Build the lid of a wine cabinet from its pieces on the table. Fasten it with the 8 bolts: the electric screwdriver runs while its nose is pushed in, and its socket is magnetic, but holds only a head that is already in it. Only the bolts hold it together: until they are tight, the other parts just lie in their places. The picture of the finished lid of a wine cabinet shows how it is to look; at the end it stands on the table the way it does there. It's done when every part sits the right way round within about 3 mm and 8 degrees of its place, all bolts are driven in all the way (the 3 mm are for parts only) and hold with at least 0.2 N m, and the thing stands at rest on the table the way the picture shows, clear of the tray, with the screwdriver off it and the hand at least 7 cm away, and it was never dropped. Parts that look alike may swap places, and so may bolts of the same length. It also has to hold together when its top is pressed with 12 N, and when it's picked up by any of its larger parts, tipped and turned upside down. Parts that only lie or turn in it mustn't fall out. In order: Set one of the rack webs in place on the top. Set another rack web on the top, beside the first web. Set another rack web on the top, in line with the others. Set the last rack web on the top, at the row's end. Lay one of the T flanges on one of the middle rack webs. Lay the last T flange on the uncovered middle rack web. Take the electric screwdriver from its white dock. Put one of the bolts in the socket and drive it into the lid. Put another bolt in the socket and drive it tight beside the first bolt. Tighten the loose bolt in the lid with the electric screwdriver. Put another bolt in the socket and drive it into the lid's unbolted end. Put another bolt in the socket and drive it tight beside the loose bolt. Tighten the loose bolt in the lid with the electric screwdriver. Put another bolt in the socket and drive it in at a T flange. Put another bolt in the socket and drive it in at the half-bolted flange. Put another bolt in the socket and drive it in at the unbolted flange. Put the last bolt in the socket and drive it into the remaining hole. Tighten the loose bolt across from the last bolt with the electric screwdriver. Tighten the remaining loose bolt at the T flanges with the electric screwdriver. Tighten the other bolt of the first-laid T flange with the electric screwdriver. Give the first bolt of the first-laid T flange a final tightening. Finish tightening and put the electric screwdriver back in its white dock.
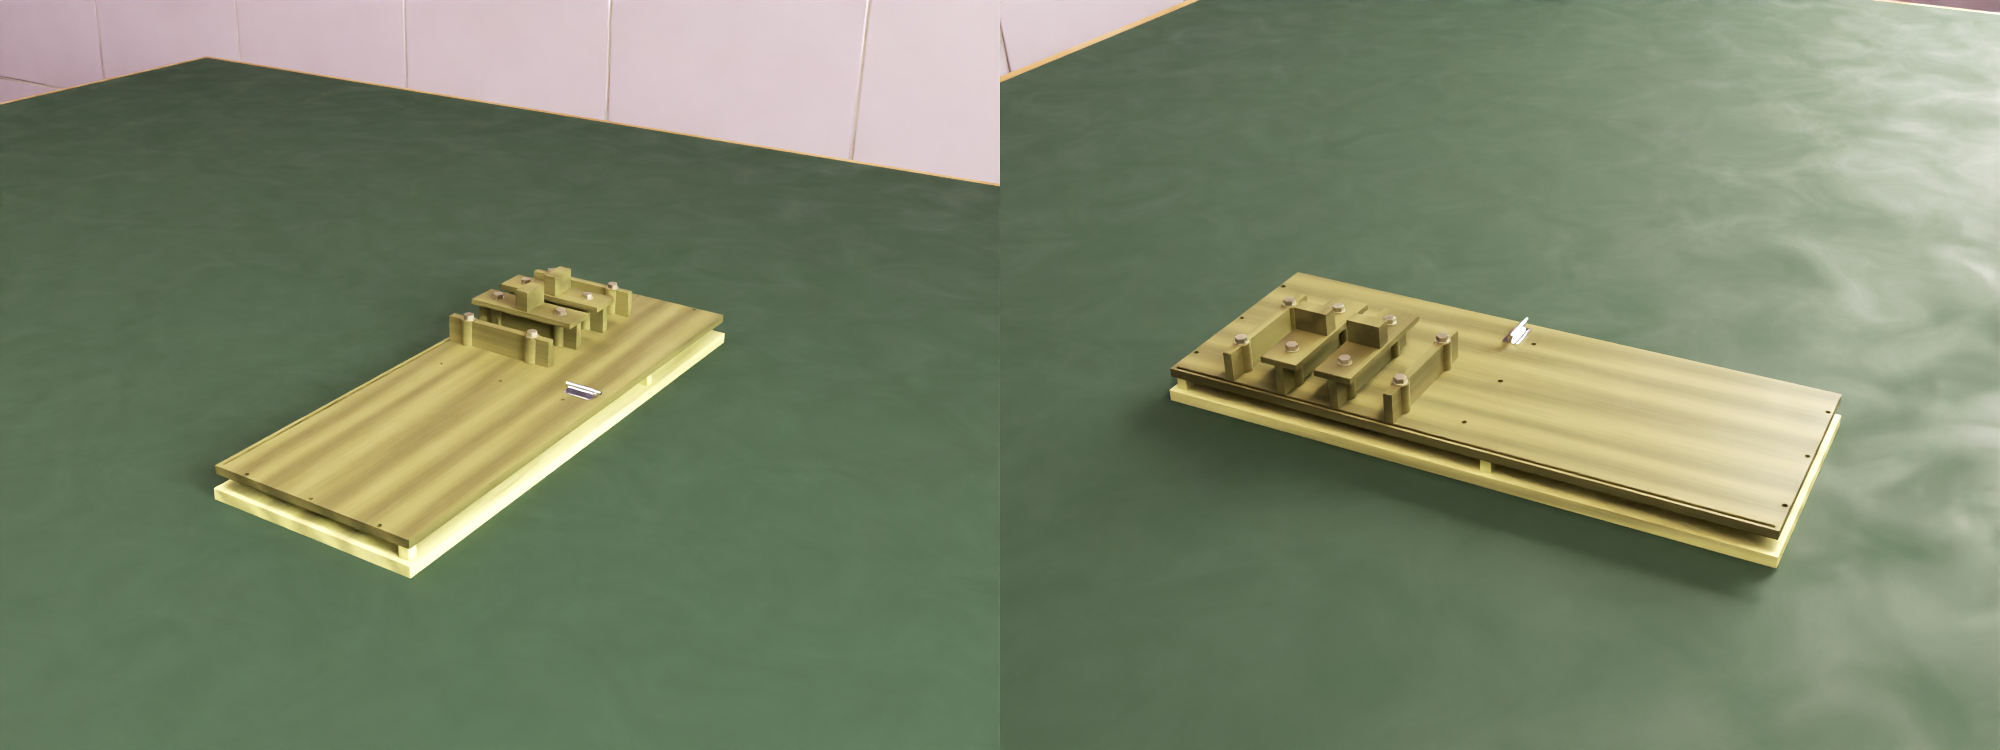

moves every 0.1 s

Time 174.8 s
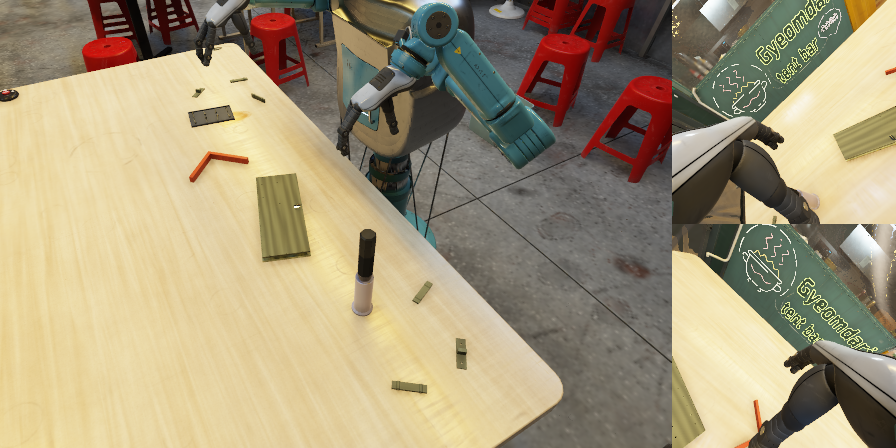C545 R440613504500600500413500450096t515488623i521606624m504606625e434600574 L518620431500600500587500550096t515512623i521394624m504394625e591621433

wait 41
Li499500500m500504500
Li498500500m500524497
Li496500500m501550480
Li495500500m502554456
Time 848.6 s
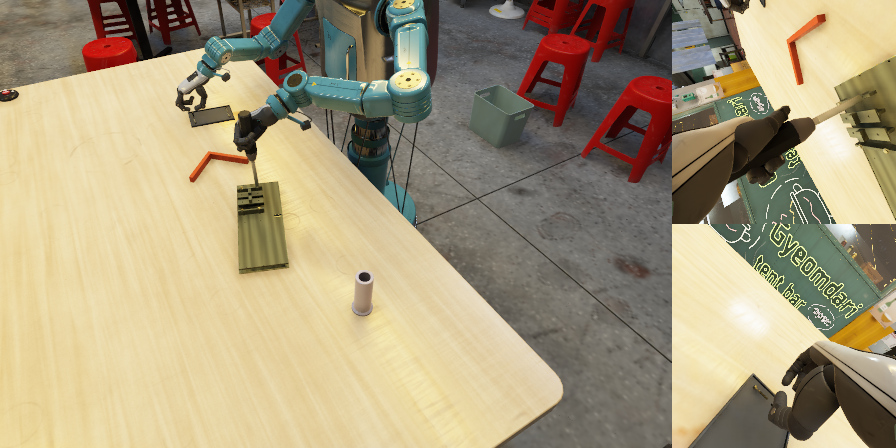C545 R379700587489599495409488459004t517534607i518561608m506543574e442672662 L443665477470547417591487460000t567404578i521468574m505471564e543624478

hold
hold
hold
hold
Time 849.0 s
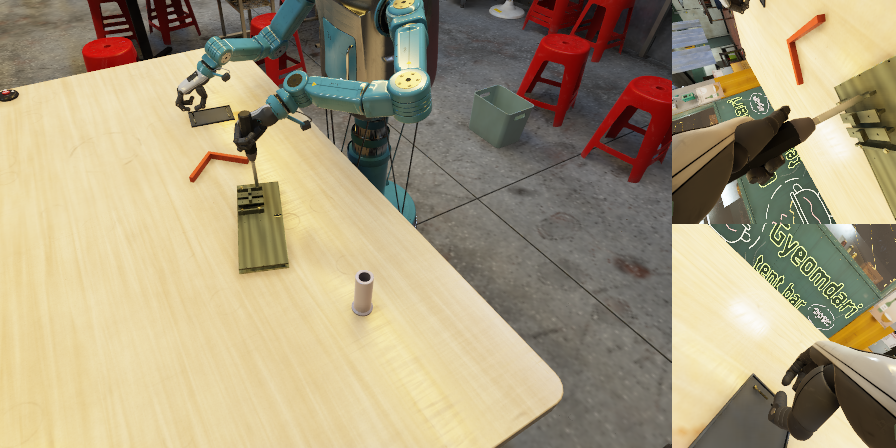C545 R379700587489599495409488459004t517534607i518561608m506543574e442672662 L443665477470547417591487460000t567404578i521468574m505471564e543624478

hold
hold
hold
hold
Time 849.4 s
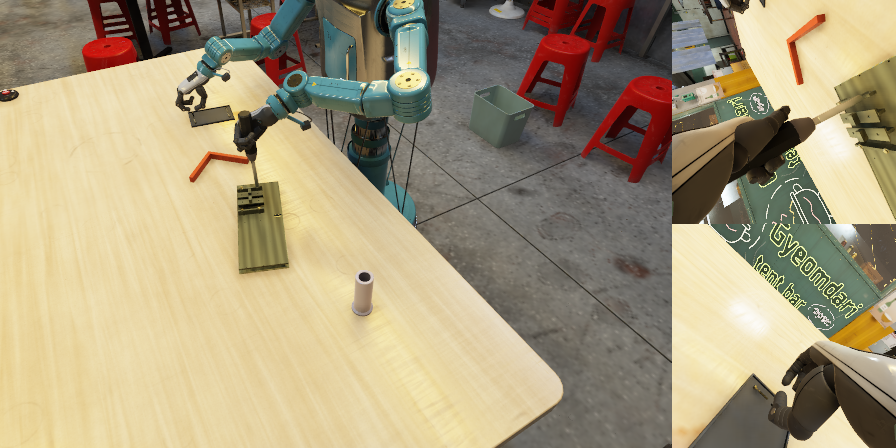C545 R379700587489599495409488459004t517534607i518561608m506543574e442672662 L443665477470547417591487460000t567404578i521468574m505471564e543624478

hold
hold
L500505500
hold
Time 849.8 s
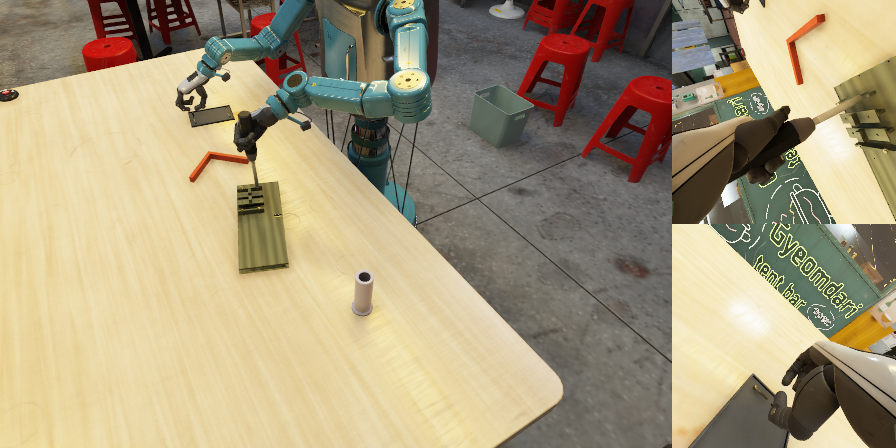C545 R379700587489599495409488459004t517534607i518561608m506543574e442672662 L443665477470547417591487460000t567404578i521468574m505471564e543624478

L500505500
hold
hold
hold
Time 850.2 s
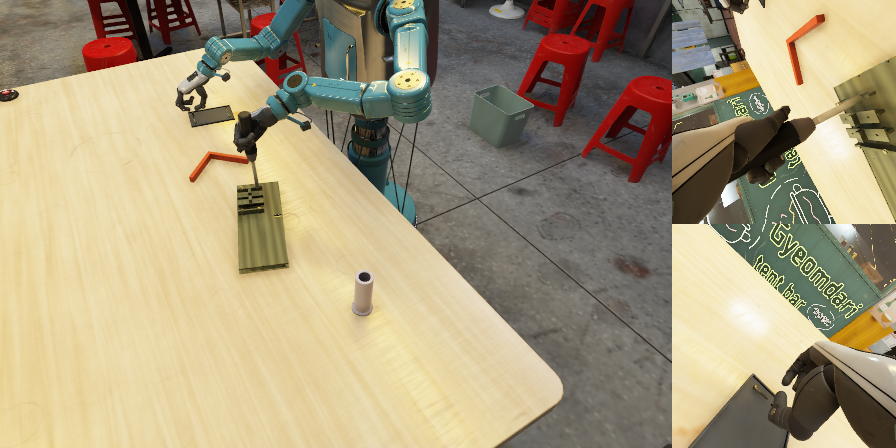C545 R379700587489599495409488459004t517534607i518561608m506543574e442672662 L443665477470547417591487460000t567404578i521468574m505471564e543624478

hold
hold
L500504500
hold
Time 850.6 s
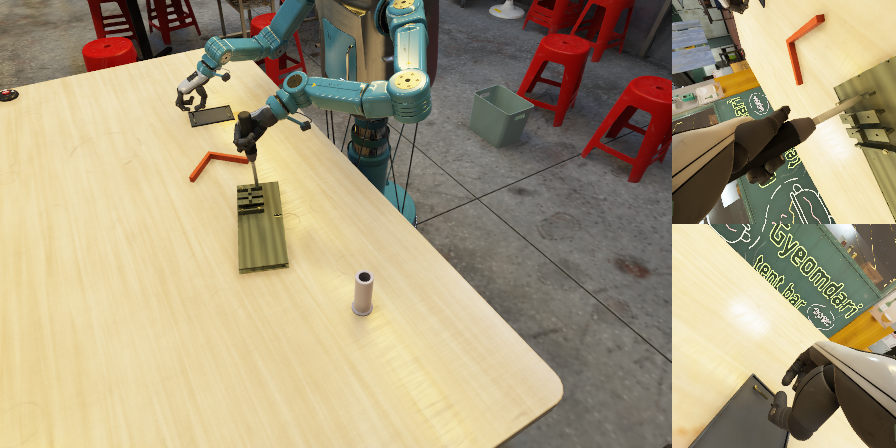C545 R379700587489599495409488459004t517534607i518561608m506543574e442672662 L443665477470547417591487460000t567404578i521468574m505471564e543624478

L500505499
hold
hold
hold
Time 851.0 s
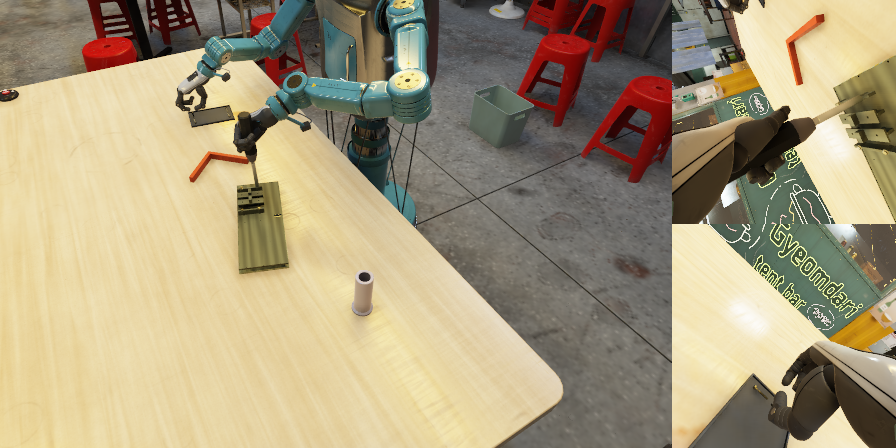C545 R379700587489599495409488459004t517534607i518561608m506543574e442672662 L442666477470547417591487460000t567404578i521468574m505471564e543625478

hold
hold
L501504500
hold
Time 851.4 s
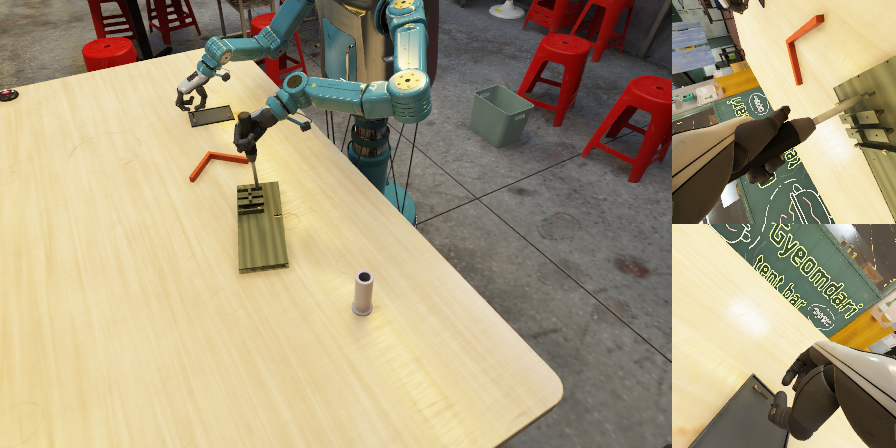C545 R379700587489599495409488459004t517534607i518561608m506543574e442672662 L443666477470547417591487460000t567404578i521468574m505471564e543625478

L500505500
hold
hold
hold
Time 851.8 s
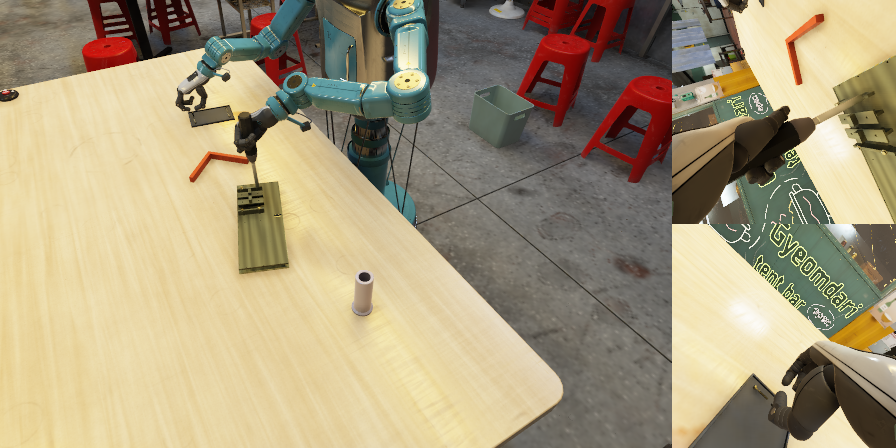C545 R379700587489599495409488459004t517534607i518561608m506543574e442672662 L443666477470547417591487460000t567404578i521468573m505471563e543625478

Li500500492
hold
hold
hold
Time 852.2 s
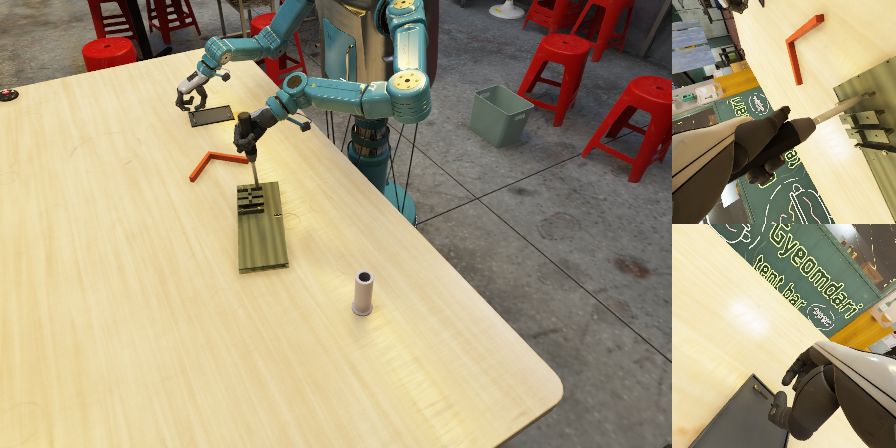C545 R379700587489599495409488459004t517534607i518561608m506543574e442672662 L442666477470547417591487460000t567404578i521468573m505471563e543625478

hold
hold
hold
hold
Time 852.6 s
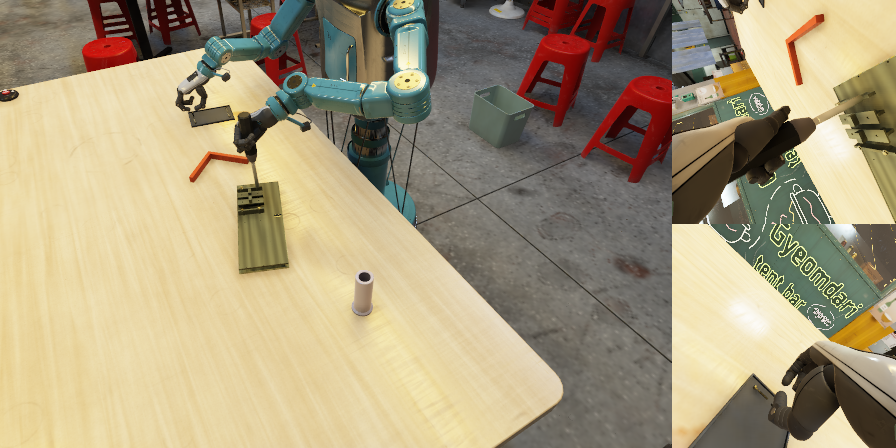C545 R379700587489599495409488459004t517534607i518561608m506543574e442672662 L442666477470547417591487460000t567404578i521468573m505471563e543625478

hold
hold
hold
hold
